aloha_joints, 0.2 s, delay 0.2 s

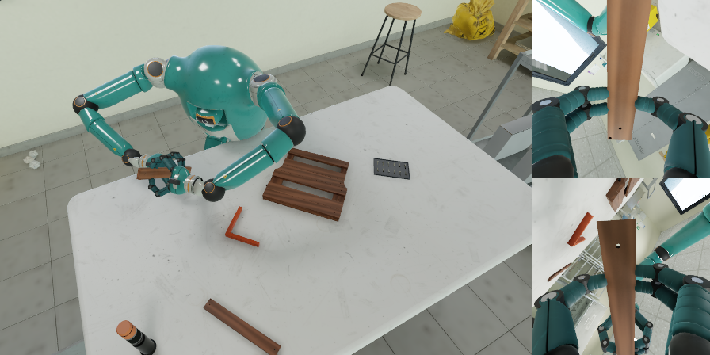R joints 81 69 -78 117 29 27 -8, 430 17 139, 4 100 3, -71 1 70, 30, tips 0 -25 129, 12 22 130, -12 22 130. L joints 122 65 -105 90 30 50 19, 554 -6 265, -6 -100 -6, 71 0 -71, 30, tips 0 25 129, 12 -22 130, -12 -22 130. Torso joints 374. Base. Camera 1091 580 1065, -61 -21 -77, -31 95 -1
[2.137, 1.135, -1.836, 1.573, 0.520, 0.865, 0.329, 0.24, 0.000, 0.025, 0.129, 0.012, -0.022, 0.130, -0.012, -0.022, 0.130, 1.418, 1.200, -1.362, 2.039, 0.502, 0.465, -0.138, 0.24, 0.000, -0.025, 0.129, 0.012, 0.022, 0.130, -0.012, 0.022, 0.130, 0.374, 0.000, 0.000, 0.000]

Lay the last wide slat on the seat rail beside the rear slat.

[2.139, 1.136, -1.838, 1.573, 0.520, 0.865, 0.332, 0.28, 0.000, 0.028, 0.129, 0.012, -0.026, 0.130, -0.012, -0.026, 0.130, 1.417, 1.200, -1.362, 2.040, 0.503, 0.465, -0.138, 0.12, 0.000, -0.009, 0.121, 0.012, 0.009, 0.124, -0.012, 0.009, 0.124, 0.374, 0.000, 0.000, 0.000]
